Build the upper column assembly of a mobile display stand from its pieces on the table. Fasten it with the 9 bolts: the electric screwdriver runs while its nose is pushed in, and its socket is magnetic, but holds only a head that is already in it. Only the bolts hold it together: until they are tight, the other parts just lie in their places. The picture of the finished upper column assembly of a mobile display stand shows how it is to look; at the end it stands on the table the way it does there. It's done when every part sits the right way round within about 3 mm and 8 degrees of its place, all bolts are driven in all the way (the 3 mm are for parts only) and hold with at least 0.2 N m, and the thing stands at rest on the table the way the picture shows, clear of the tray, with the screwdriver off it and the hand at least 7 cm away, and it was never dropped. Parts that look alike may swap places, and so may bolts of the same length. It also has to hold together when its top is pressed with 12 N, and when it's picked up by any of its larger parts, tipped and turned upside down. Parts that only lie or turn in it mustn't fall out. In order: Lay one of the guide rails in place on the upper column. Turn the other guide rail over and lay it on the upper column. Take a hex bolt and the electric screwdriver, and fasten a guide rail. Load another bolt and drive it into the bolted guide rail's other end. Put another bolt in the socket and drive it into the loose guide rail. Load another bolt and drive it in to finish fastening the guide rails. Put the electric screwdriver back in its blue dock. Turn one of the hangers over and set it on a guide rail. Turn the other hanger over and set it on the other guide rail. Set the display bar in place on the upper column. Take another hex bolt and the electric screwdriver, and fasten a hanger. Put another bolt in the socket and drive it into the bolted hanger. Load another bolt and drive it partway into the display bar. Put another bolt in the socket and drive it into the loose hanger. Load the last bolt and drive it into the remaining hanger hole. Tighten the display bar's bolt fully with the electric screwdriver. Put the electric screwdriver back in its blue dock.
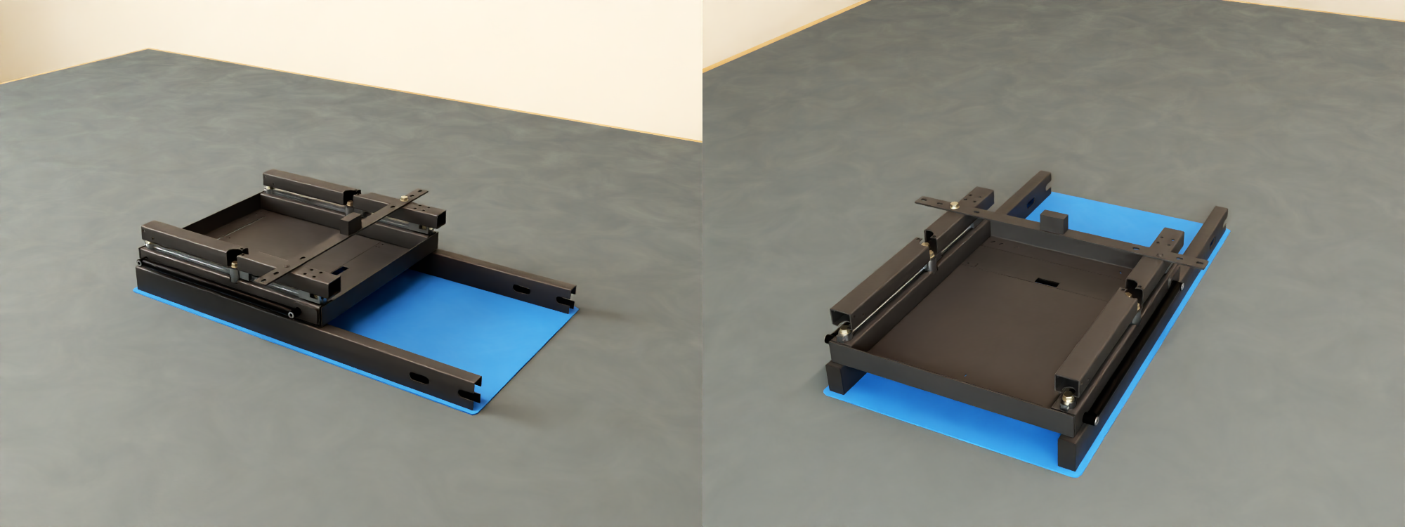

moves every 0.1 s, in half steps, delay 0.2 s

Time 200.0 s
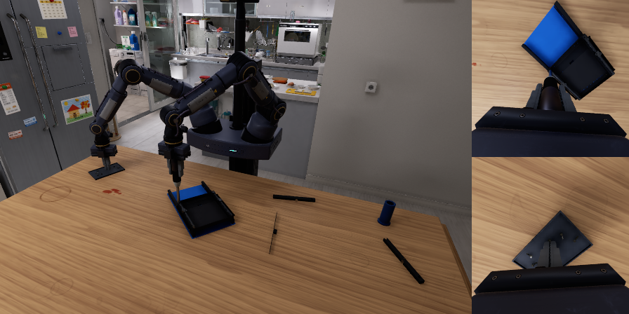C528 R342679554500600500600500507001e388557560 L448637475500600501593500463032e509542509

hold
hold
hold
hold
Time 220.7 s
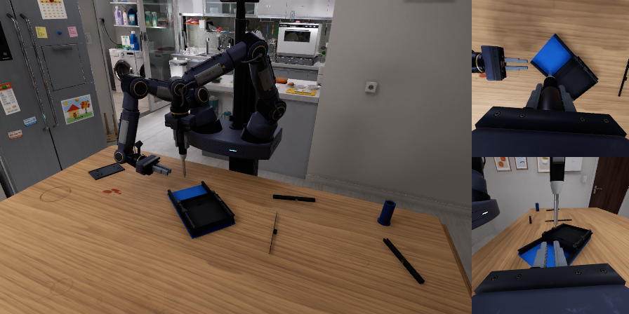C528 R430652506592519467469485406013e396566544 L455616490500600500593500462032e522525520

R413516559455472564500 L576510444
R407520561456468566500 L578512445
R410520558459462563500e503464526 L579510447
R411516560465454561500 L579512447
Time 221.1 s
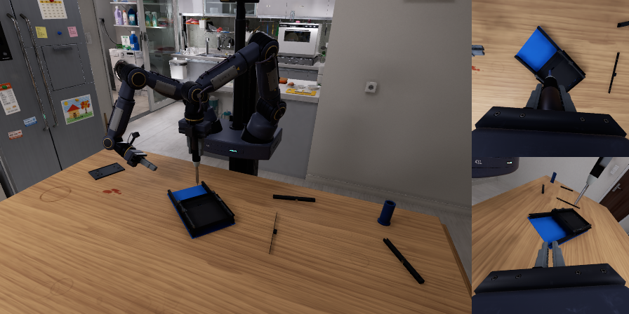C528 R411656518582549471501448414008e394556552 L471618478500600501593500462032e531525517

R410514558469448560500 L576514446
R407514561471446560500 L569516450
R407514561473444559500 L561518456
R407512563478440556500 L547522468
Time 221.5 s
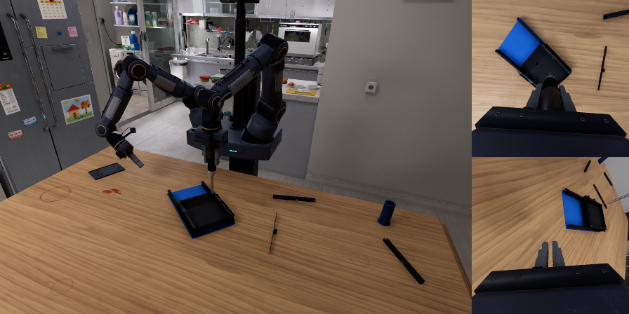C528 R392660530563575479550440438008e395549557 L486621466500600501593500462032e538527513

R411512562485436552500e504482513 L532526479
R407514563491432550500 L522524488
R409512562495432549500 L513516494
R409512560498432546500 L508508498
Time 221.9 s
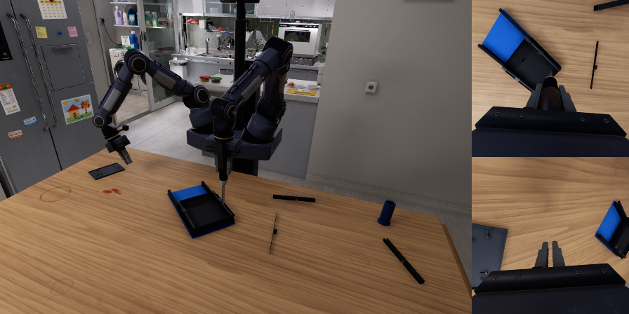C528 R372663543537592489589461478008e395545562 L495627460500600501593500462032e540529510

R415514554502438543500
R431522542501450535500
R454530527501466525500
R475534515500480515500
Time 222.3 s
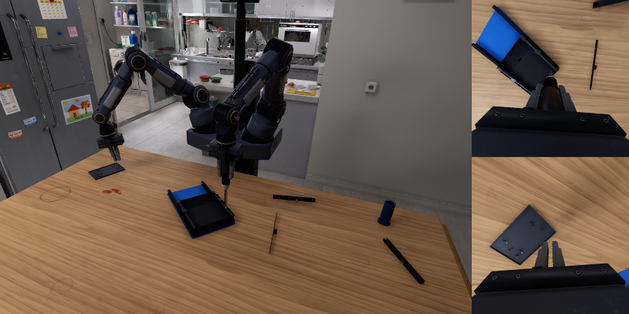C528 R353666555509600499597492523008e393545566 L496629459500600500593500462032e540529510

R491528507
R499518504
R502508501
hold
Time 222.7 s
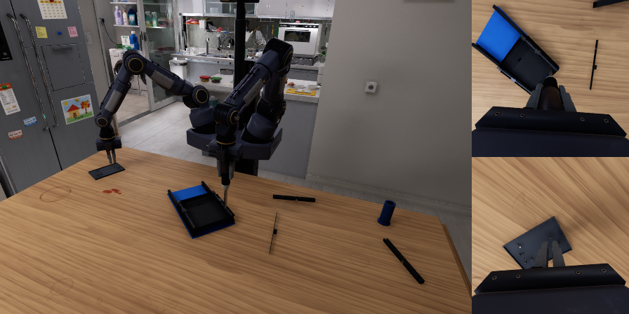C528 R348672557500600500594500535008e390548566 L496629459500600500593500462032e540529510

hold
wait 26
L508498500
L517500495
L525504491
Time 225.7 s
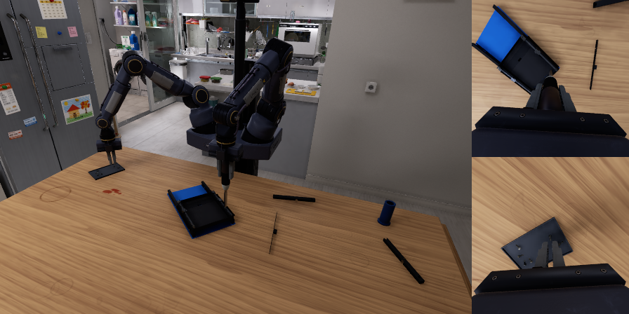C528 R348673557500600500594500535008e390548566 L496629459500600500593500462032e540529510

L528508488
L521512492
L512514497
L502510501
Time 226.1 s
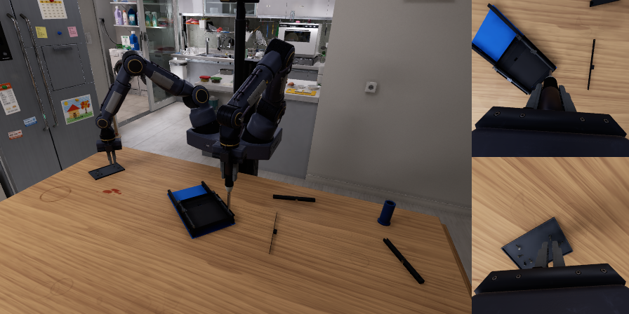C528 R348673557500600500594500535008e390548566 L500631457500600500593500463032e542530509

L501506502
hold
L502500501
L502500501
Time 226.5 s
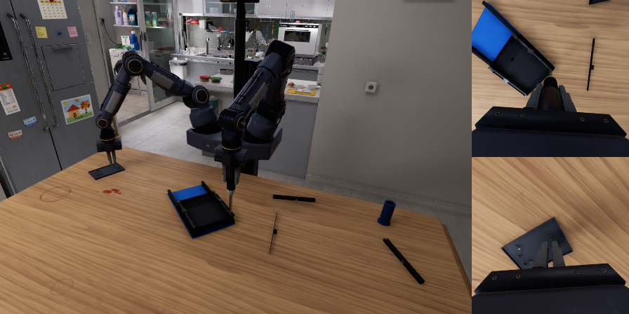C528 R348673557500600500594500535008e390548566 L501633457500600500593500462032e542530508

L502502501
hold
hold
L503500503
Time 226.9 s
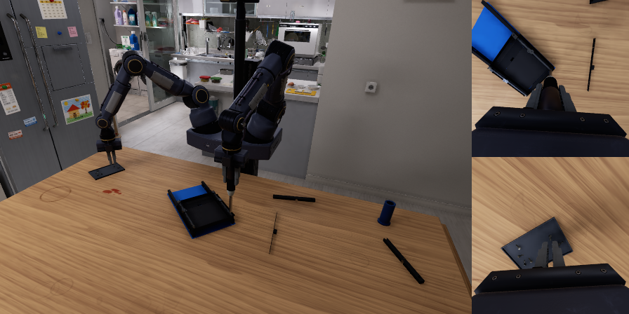C528 R348673557500600500594500535008e390548566 L501634457500600500593500462032e542531508

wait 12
L502498501
L504496501
L504494501
L502492499
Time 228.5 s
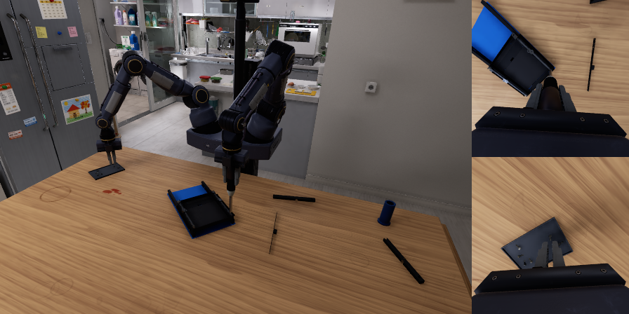C528 R348673557500600500594500535008e390548566 L501634457500600500593500462032e542531508

L500492500
L501492502
hold
hold
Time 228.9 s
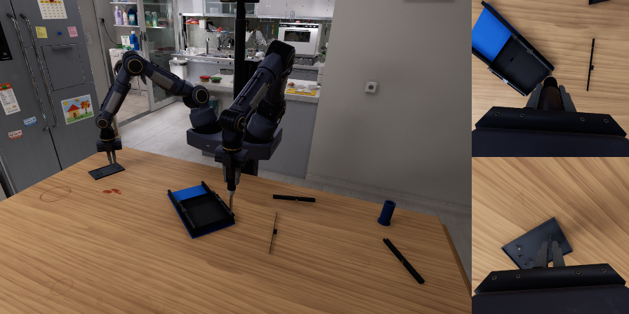C528 R348673557500600500594500535008e390548566 L501633457500600501593500462032e542531508

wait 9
L502498501
L502500501
hold
L500500500
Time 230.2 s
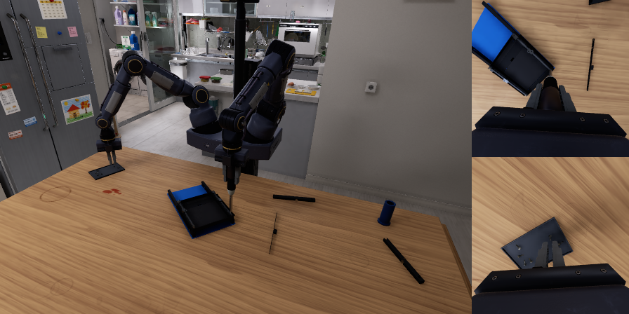C528 R348673557500600500594500535008e390548566 L501633457500600500593500462032e542530508

L501500502
L502500501
L502500501
L502500501
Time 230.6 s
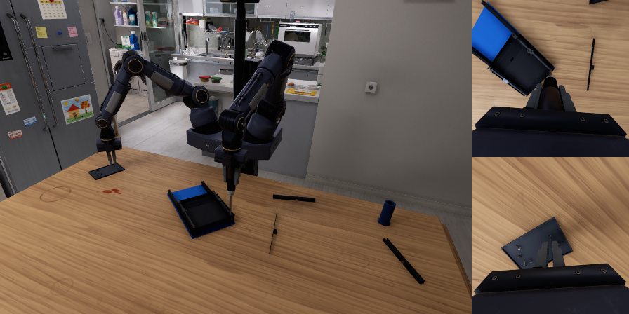C528 R348673557500600500594500535008e390548566 L501634457500600501593500462032e542531508

L502500501
L502500501
hold
hold
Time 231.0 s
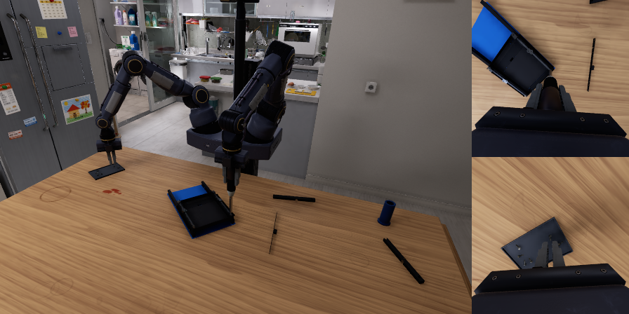C528 R348673557500600500594500535008e390548566 L501634457500600500593500462032e542531507

L502498501
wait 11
L501500504
hold
L503502503
L502500501
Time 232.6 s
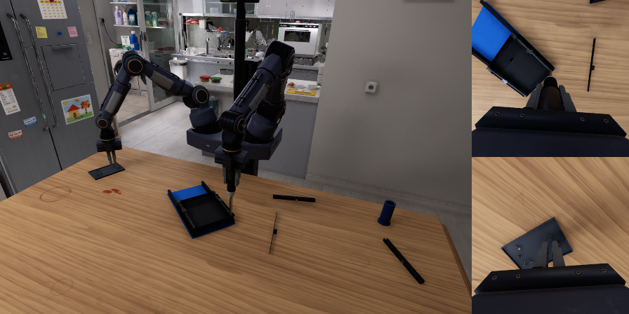C528 R348673557500600500594500535008e390548566 L501635457500600500593500462032e542531507

L502500501
L502502501
L502502501501500502500
hold
